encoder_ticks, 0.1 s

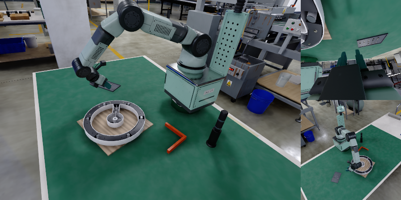R joints 11 65 -10 78 -20 69 -33, 419 -267 102, -58 -31 -76, 47 -88 0, 30. Camera 659 572 616, -45 -68 -58, -85 52 6
2173,2785,1934,2938,1817,2832,1673,30

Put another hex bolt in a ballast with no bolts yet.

2216,2853,1916,2837,1800,2869,1635,30
